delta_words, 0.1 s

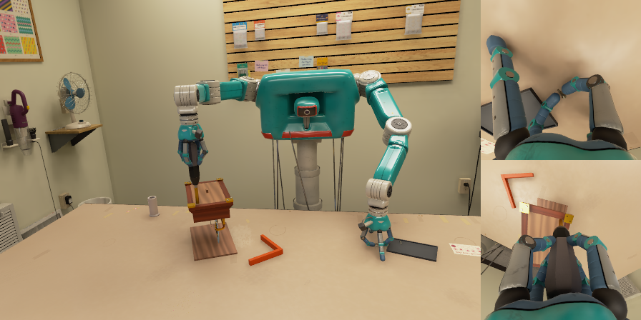R -174 293 1073, -1 100 0, -94 -1 34, 25, tips 0 -19 122, 19 0 122, 0 19 123, -17 0 122. L 436 644 1070, 0 100 -1, -99 0 16, 9, tips 0 11 111, 91 0 113, 0 -11 111, -95 0 110. Base. Camera 643, -2 27 96, 100 7 0

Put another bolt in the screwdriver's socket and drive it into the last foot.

R down 5 tipaway 0 close 15t501524485i467500475m505465475r527500483 L down 2 away 1 tipaway 0 open 1t500500500i504500496m500500500r499500499 B500500500
